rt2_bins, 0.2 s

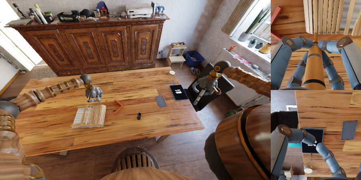R 518 -632 318, 0 -1 -100, 70 71 0, 9, tips 0 -15 163, 146 0 158, 0 14 163, -146 0 158. L 667 286 189, 0 -1 -100, -63 77 -1, 23, tips 0 21 178, 23 0 179, 0 -22 178, -20 0 178. Base. Camera 111 -13 992, 61 -9 -79, -14 -99 0

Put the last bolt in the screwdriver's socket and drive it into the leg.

0 128 128 128 128 128 128 242 128 128 128 128 128 128 128 128 128 128 128 128 128 128 127 128 128 128 244 128 128 129 128 128 128 128 128 128 128 128 128 128 128 128
